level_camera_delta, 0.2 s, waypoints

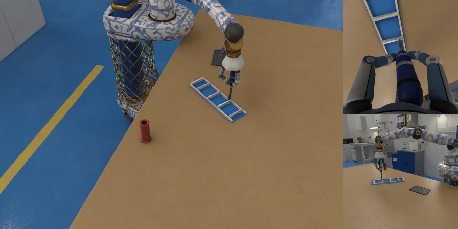R 258 918 1117, 9 100 0, 99 -9 -13, 18, tips 0 -16 144, 21 13 146, -8 5 145. Base. Camera 1056, -1 71 71, 100 1 0

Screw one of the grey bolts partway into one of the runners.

R499500501500500500485t502524486i463475467m524490483 B500499500
